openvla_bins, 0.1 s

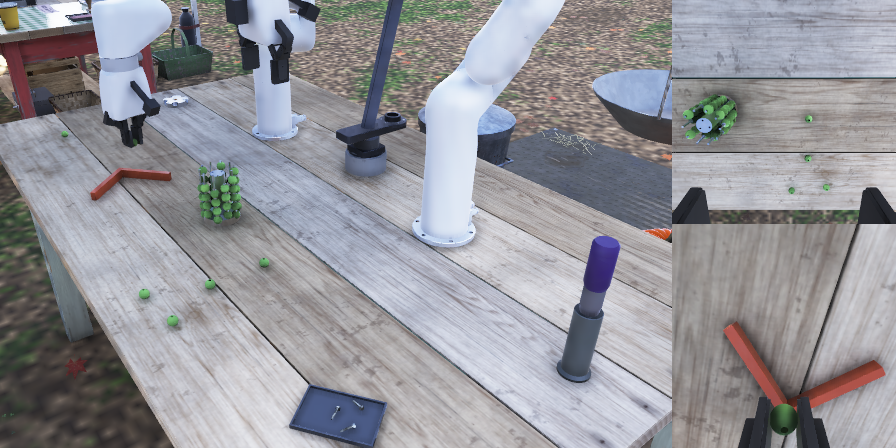R -457 -201 1373, 0 87 49, -63 38 -67, 16. L -120 -262 1038, 1 86 51, 59 41 -70, 89. Camera 644, 0 -86 -51

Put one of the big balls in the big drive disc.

143 129 119 128 128 128 23 128 128 128 128 128 128 255
